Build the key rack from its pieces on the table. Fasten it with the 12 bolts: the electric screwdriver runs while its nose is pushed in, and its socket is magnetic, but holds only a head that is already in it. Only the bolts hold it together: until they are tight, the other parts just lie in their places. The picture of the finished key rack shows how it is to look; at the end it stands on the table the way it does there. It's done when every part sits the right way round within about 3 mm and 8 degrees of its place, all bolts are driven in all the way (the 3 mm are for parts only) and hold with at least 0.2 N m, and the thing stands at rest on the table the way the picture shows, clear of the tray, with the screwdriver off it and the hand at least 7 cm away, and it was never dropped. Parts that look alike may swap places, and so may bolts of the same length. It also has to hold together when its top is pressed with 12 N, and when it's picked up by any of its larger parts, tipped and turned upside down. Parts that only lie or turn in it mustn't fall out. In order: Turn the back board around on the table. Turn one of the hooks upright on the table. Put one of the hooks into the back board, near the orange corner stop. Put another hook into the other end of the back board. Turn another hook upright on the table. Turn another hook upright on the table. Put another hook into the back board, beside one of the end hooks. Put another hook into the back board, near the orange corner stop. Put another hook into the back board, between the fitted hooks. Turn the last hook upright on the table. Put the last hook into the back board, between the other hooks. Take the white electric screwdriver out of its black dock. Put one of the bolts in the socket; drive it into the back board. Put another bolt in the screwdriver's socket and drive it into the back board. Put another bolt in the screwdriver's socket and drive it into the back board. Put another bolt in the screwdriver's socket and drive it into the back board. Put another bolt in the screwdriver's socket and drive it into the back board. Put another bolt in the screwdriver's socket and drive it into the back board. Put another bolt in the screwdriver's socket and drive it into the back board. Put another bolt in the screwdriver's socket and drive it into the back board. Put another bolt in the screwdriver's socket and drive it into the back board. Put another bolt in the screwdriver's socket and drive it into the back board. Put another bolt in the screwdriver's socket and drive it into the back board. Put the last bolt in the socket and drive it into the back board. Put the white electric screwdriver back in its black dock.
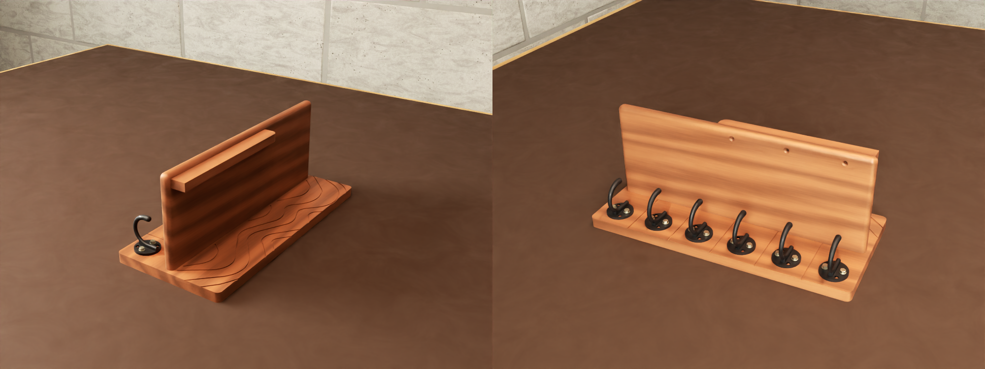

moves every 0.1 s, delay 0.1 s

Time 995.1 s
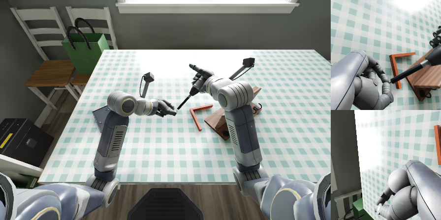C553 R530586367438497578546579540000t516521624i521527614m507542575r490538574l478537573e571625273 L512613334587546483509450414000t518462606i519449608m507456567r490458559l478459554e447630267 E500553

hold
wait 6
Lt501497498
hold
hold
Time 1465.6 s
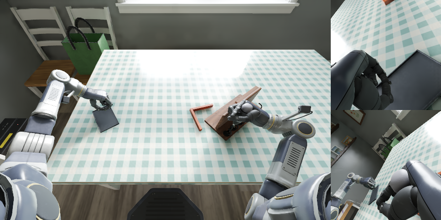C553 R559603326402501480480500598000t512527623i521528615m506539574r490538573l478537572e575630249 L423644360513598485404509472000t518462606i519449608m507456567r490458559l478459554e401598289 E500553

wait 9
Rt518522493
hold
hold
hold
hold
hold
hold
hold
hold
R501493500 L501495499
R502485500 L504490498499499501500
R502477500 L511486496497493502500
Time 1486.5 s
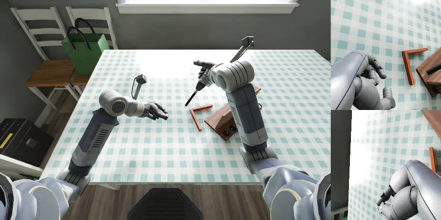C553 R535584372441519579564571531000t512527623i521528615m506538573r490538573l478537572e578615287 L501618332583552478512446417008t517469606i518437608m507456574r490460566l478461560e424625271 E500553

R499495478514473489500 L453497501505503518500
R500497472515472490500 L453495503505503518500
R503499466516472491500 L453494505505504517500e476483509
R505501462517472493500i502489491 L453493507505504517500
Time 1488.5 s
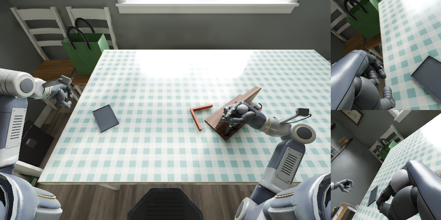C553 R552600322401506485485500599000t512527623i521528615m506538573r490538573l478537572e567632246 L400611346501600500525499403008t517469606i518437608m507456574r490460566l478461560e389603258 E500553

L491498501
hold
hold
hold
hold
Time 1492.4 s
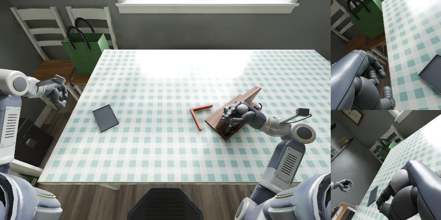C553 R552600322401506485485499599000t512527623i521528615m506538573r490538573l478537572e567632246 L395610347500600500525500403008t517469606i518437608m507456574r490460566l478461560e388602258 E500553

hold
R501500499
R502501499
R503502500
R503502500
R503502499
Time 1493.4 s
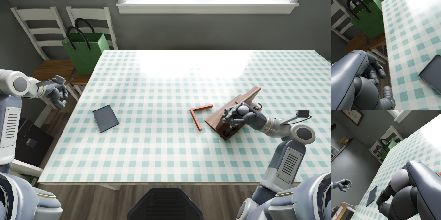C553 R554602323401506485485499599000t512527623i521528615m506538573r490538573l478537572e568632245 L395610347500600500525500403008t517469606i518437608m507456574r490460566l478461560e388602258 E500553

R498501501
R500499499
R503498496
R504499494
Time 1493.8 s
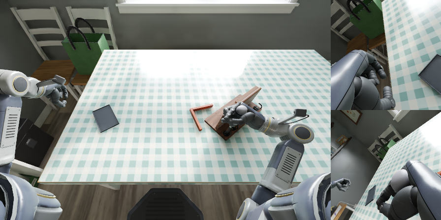C553 R553603323401507485485500599000t512527623i521528615m506538573r490538573l478537572e568632245 L395611347500600500525500403008t517469606i518437608m507456574r490460566l478461560e388602257 E500553

R502499496501499500500
hold
R499500501
R498500503
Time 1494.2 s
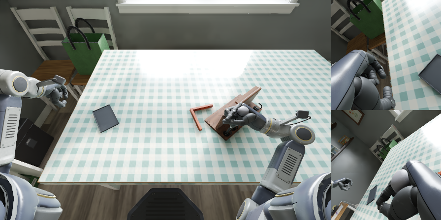C553 R554603322401506484484498599000t512527623i521528614m506538573r490538573l478537572e568632245 L395611347500600500525500403008t517469606i518437608m507456574r490460566l478461560e388602257 E500553

R499499502
R501499499
R503499497
R503500496
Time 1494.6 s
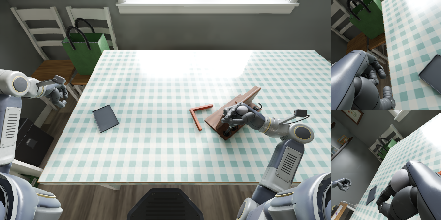C553 R553603323401506484484499599000t512527623i521528614m506538573r490538573l478537572e568632246 L395611347500600500525500403008t517469606i518437608m507456574r490460566l478461560e388602257 E500553

R501500498
R499500499
R499500499
R500500499
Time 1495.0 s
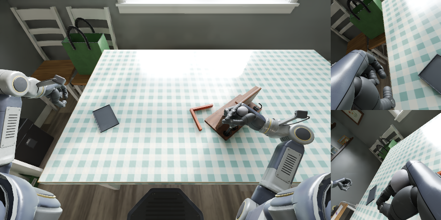C553 R553603322401506484484499599000t512527623i521527614m506538573r490538573l478537572e568632245 L395611347500600500525500403008t517469606i518437608m507456574r490460566l478461560e388602257 E500553

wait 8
R501500499
R501502499
R501503499
R501504499
R502505499
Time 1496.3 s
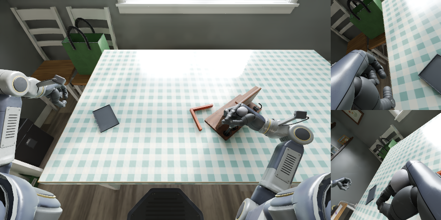C553 R554604322401506484484498599000t512527623i521527614m506538573r490538573l478537572e568632245 L395611347500600500525500403008t517469606i518437608m507456574r490460566l478461560e388602258 E500553

R502506500
R502505500
hold
R502504500499501500500
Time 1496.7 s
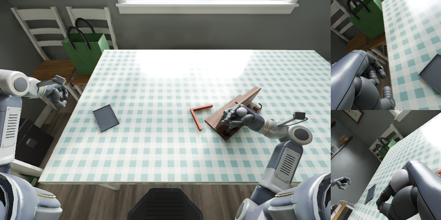C553 R554605322402507484484498599000t512527623i521527614m507538573r490538573l478537572e568632246 L395611347500600500525500403008t517469606i518437608m507456574r490460566l478461560e388602258 E500553

R502504501
hold
R503504500
R503504500
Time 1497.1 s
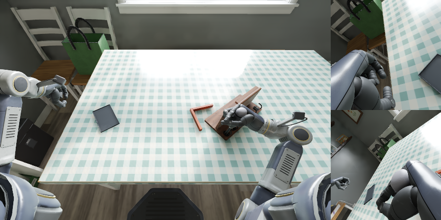C553 R553605323402508485484498599000t512527623i521527614m507538573r490538573l479537572e567632245 L395611347500600500525500403008t517469606i518437608m507456574r490460566l478461560e388602258 E500553

hold
hold
R503504500
hold
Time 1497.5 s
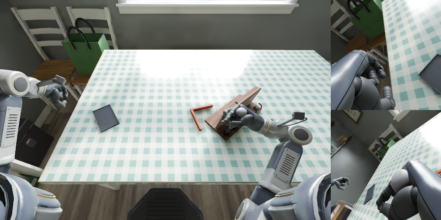C553 R553605323402508485484498599000t512527623i521527614m507538573r490538573l479537572e567632246 L395611347500600500525500403008t517469606i518437608m507456574r490460566l478461560e388602258 E500553

R503504500
hold
R503505500i501491493
hold
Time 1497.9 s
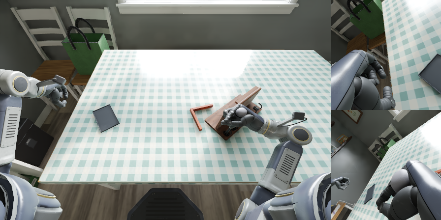C553 R554605323402508485484498599000t512527623i521527614m507538573r490538573l479537572e567632246 L395611347500600500525500403008t517469606i518437608m507456574r490460566l478461560e388602258 E500553

hold
Ri502489491
R502505500
hold
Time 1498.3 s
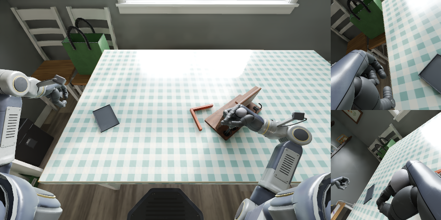C553 R554606323402508485484498599000t511527623i521528615m507538573r490538573l479537572e567632246 L395611347500600500525500403008t517469606i518437608m507456574r490460566l478461560e389602258 E500553

hold
R503505501
hold
hold
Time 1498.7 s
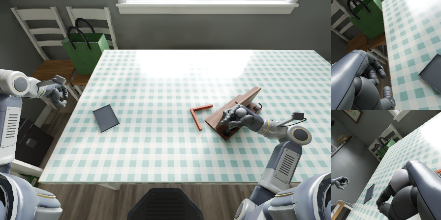C553 R553606323402508485484498599000t511527623i521528614m507538573r490538573l479537572e567632246 L395611347500600500525500403008t517469606i518437608m507456574r490460566l478461560e388602258 E500553

Rm500501495
hold
Ri502490492
hold
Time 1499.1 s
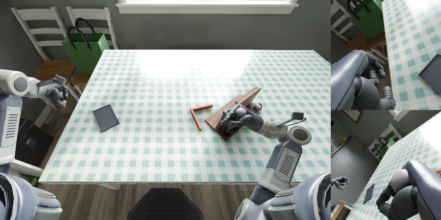C553 R553606323402508485485499599000t511527623i521527614m507538573r490538573l479537572e567632246 L395611347500600500525500403008t517469606i518437608m507456574r490460566l478461560e388602258 E500553

hold
R503501500499500501500m500501495
R503499499499499501500
R502498498500497501500
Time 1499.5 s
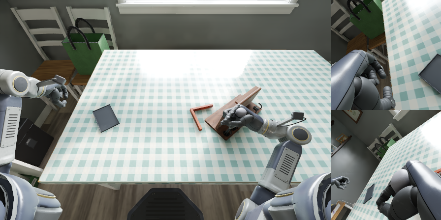C553 R553606323402508484484499599000t511527623i521528614m507538573r490538573l479537572e568632246 L395611347500600500525500403008t517469606i518437608m507456574r490460566l478461560e388602258 E500553

R502498498500496501500
R502497498
R502497499500499500500
R501495499
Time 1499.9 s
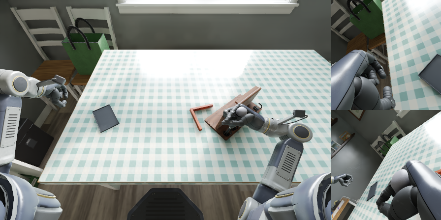C553 R553605322402507480480499598000t511527623i521528614m507538573r490538573l478537572e569631246 L395610347500600500525500403008t517469606i518437608m507456574r490460566l478461560e388602258 E500553

R501494499
hold
hold
R500499499
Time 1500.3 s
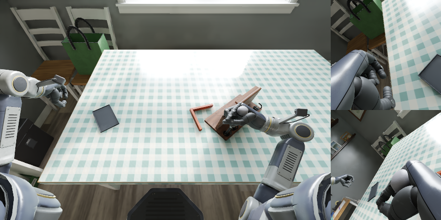C553 R554603322402506480479499598000t511527623i521528614m507538573r490538573l478537572e570631246 L395610347500600500525500403008t517469606i518437608m507456574r490460566l478461560e388602257 E500553

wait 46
R501498499i501491493
R501492499
R501485498
R501473497i502490492
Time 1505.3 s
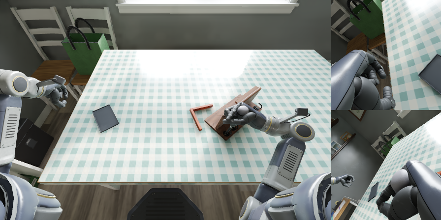C553 R554602322402506479479499598000t511527623i521528615m507538573r490538573l478537572e571631247 L395611347500600500525500403008t517469606i518437608m507456574r490460566l478461560e388602257 E500553

R502463495i502489491
R506457491e523492505
R510456487i502490492
R514458483
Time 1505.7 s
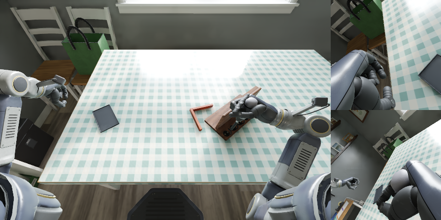C553 R555588320402507480479499598000t511527623i521527614m507538573r490538573l478537572e578629249 L395611347500600500525500403008t517469606i518437608m507456574r490460566l478461560e388602257 E500553

R515462482
R511471486
R505481491
R502491496
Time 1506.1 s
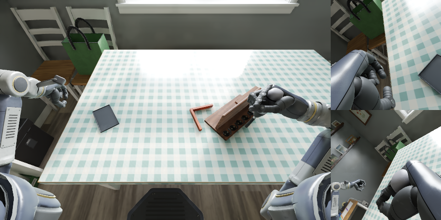C553 R560572313402507480480499598000t511527623i521528614m507538573r490538573l478537572e587625251 L395611347500600500525500403008t517469606i518437608m507456574r490460566l478461560e388602257 E500553

hold
hold
R500499499
hold
hold
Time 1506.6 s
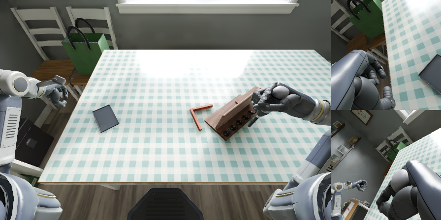C553 R561570313402507479479499598000t511527623i521528614m507538573r490538573l478537572e588624251 L395611347500600500525500403008t517469606i518437608m507456574r490460566l478461560e388602257 E500553

hold
B500496500
B500488500
B500478500
B500470499
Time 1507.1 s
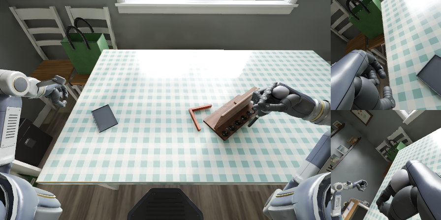C553 R561570313402507479479499598000t511527623i521527614m507538573r490538573l478537572e588624251 L395611347500600500525500403008t517469606i518437608m507456574r490460566l478461560e388602257 E500553

B500462499
B500455499
B500449500
B499443499
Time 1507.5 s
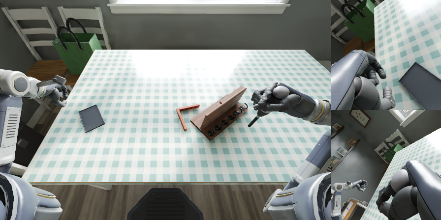C553 R561570313402507479479499598000t511527623i521527614m507538573r490538573l478537572e586624251 L395611347500600500525500403008t517469606i518437608m507456574r490460566l478461560e386602257 E500553

B499438499
B500435499
B500433499
B500431499
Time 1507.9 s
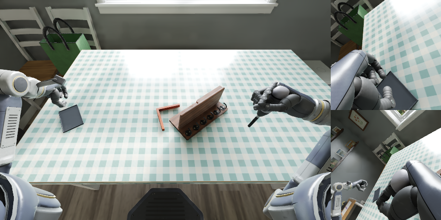C553 R561570313402507479479499598000t511527623i521527614m507538573r490538573l478537572e588624251 L395611347500600500525500403008t517469606i518437608m507456574r490460566l478461560e388602258 E500553

B500430499
B500431499
B499433499
B499436499
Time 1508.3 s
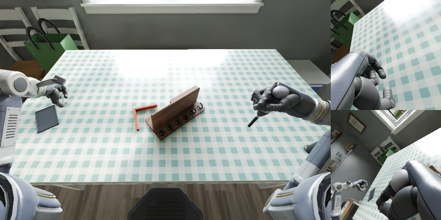C553 R561570313402507479479499598000t511527623i521527614m507538573r490538573l478537572e584624251 L395611347500600500525500403008t517469606i518437608m507456574r490460566l478461560e384602257 E500553

B499439499
B500445499
B500451499
B500458499
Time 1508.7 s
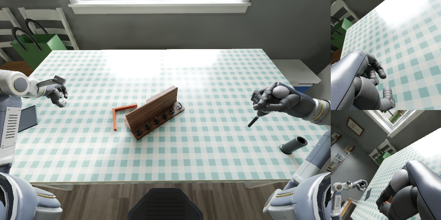C553 R561570313402506479479499598000t511527623i521527614m507538573r490538573l478537572e585624251 L395610347500600500525501403008t517469606i518437608m507456574r490460566l478461560e384602257 E500553

B500465499
B500473500
B500481500
B500490500
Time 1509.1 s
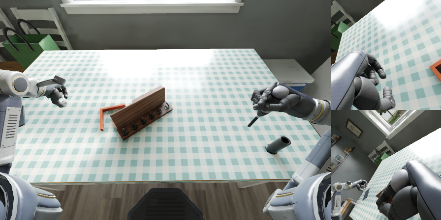C553 R560570313402507479479499598000t511527623i521527614m507538573r490538573l478537572e586624251 L394610347500600500525501403008t517469606i518437608m507456574r490460566l478461560e386602257 E500553

hold
hold
hold
hold
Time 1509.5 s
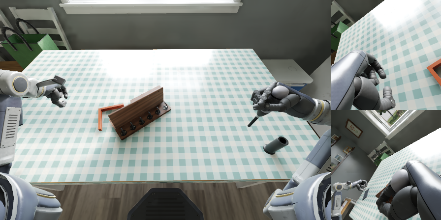C553 R561570313402507479479499598000t511527623i521527614m507538573r490538573l478537572e588624251 L395611347500600500525500403008t517469606i518437608m507456574r490460566l478461560e388602257 E500553

hold
hold
hold
hold
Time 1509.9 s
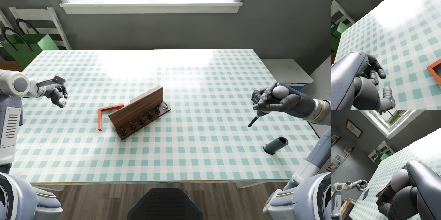C553 R561570313402507479479499598000t511527623i521527614m507538573r490538573l478537572e588624251 L395611347500600500525500403008t517469606i518437608m507456574r490460566l478461560e388602257 E500553

hold
hold
hold
hold
hold
hold
hold
hold
hold
hold
hold
hold
hold
hold
hold
hold
hold
hold
hold
Ri501491493
hold
hold
Ri502490492
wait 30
E496500
E476500
E447500
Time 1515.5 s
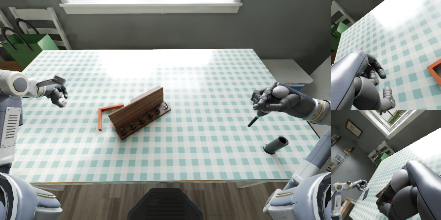C553 R560570313402507479479499598000t511527623i521527614m507538573r490538573l478537572e588624251 L395611347500600500525500403008t517469606i518437608m507456574r490460566l478461560e388602257 E500553

E421500
E412500
E426500
hold
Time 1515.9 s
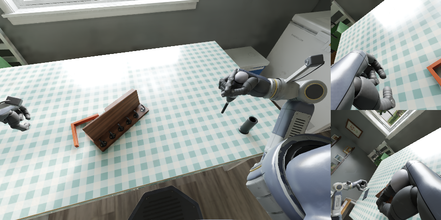C553 R536570326412507453453499588000t511527623i521527614m507538573r490538573l478537572e580624274 L368611313500600500551500414008t517469606i518437608m507456574r490460566l478461560e386602225 E484553

hold
hold
hold
hold
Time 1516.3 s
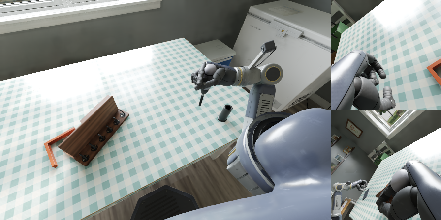C553 R522570331420507440440499580000t511527623i521527614m507538573r490538573l478537572e572624286 L357611292500600500564500423008t517469606i518437608m507456574r490460566l478461560e388602208 E475553

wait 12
R502499499
R507500501501501499500
R514502504501503500500
R524503510500510500500
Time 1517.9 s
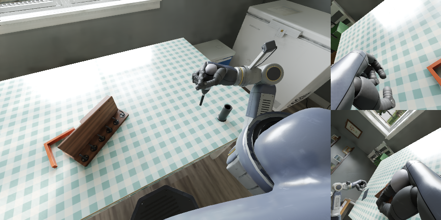C553 R523570332420507441441499581000t511527623i521527614m507538573r490538573l478537572e573624286 L357611292500600500564500423008t517469606i518437608m507456574r490460566l478461560e388602208 E475553

R531502517500518500500
R536502521500524500500
R538502522500529500500
R537502522500531500500
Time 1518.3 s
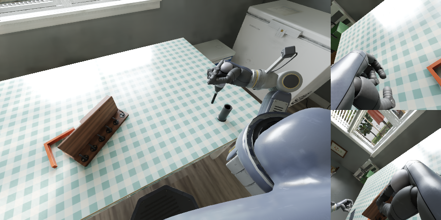C553 R537572341406506467467499594000t511527623i521527614m507538573r490538573l478537572e573625282 L357611292500600500564500423008t517469606i518437608m507456574r490460566l478461560e388602208 E475553

R535503522500532500500
R534505521500532500500
R532507519500530500500
R526512514500524499500
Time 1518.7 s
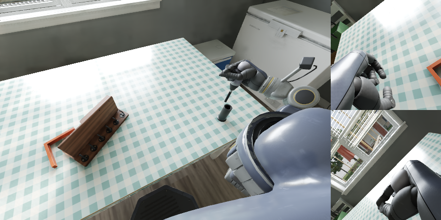C553 R552574352401504514514499599000t511527623i521527614m507538573r490538573l478537572e567628276 L357611292500600500564500423008t517469606i518437608m507456574r490460566l478461560e388602208 E475553

R519516509500518499500
R509517505500509500500
R502514502500503500500
R500507501
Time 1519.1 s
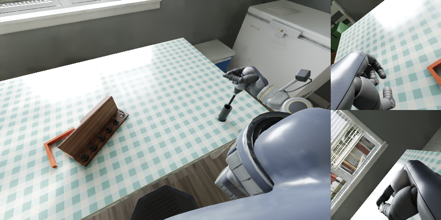C553 R559581357406504535535500594000t511527623i521527614m507538573r490538573l478537572e558631271 L357611292500600500564500423008t517469606i518437608m507456574r490460566l478461560e388602208 E475553

hold
R500499499i501491493
hold
hold
Ri502490492
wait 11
R500500499
R501502498499500499500
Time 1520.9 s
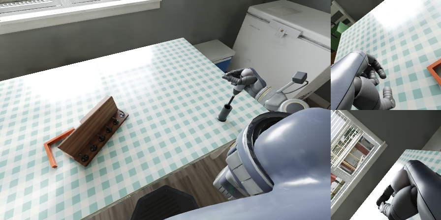C553 R559582358406504535535499594000t511528623i521527614m507538573r490538573l478537572e557632271 L357611292500600500564500423008t517469606i518437608m507456574r490460566l478461560e388602208 E475553

R501504498
R501505497
R501505497500500498500
R501504498
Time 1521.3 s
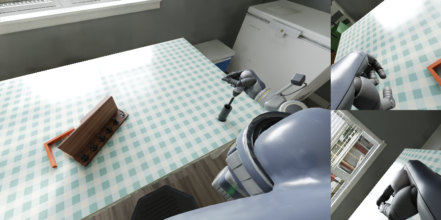C553 R559584357406505535535500594000t511527623i521527614m507538573r490538573l478537572e555632270 L357611292500600500564500423008t517469606i518437608m507456574r490460566l478461560e388602208 E475553

R502504499
R502504499
R501504498
R500504498
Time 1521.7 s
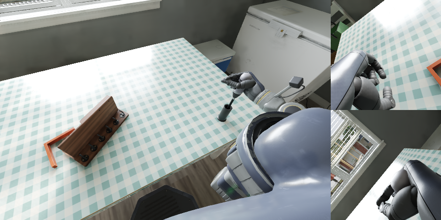C553 R559587357406505535535500594000t511527623i521527614m507538573r490538573l478537572e554632270 L357611292500600500564500423008t517469606i518437608m507456574r490460566l478461560e388602208 E475553

R501504499
R501504499
R501504499
R501503499
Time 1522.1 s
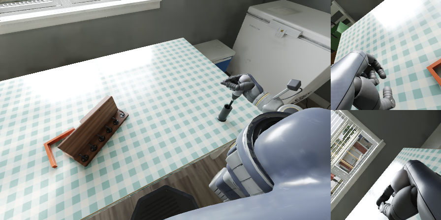C553 R559589357406505535535500594000t511527623i521527614m507538573r490538573l478537572e553632269 L357611292500600500564500423008t517469606i518437608m507456574r490460566l478461560e388602208 E475553

hold
R500500499
hold
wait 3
R501505499
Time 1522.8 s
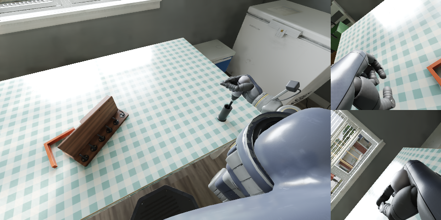C553 R559590357406505535535499594000t511527623i521527614m507538573r490538573l478537572e552633269 L357611292500600500564500423008t517469606i518437608m507456574r490460566l478461560e388602208 E475553

R501512499
R500521498
R500528498
R501526498
